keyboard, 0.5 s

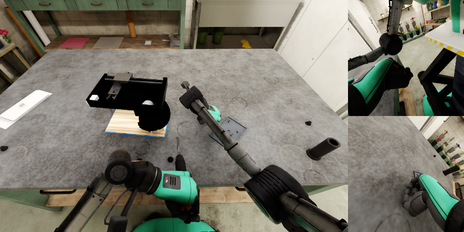R 146 532 404, -3 100 -1, 95 3 30, 0, tips 17 40 106, 19 52 108, 7 45 64, -10 42 58, -21 41 52. L 42 445 52, 28 91 -29, -96 27 -7, 0, tips 37 -65 102, 20 -36 71, 5 -35 70, -9 -31 65, -22 -31 60. Base. Camera 533, 0 77 64, 100 0 0

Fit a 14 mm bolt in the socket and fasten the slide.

R> a1 f6 e1 thumb -1 -3 2 index -1 5 2 L> little 1 -1 0
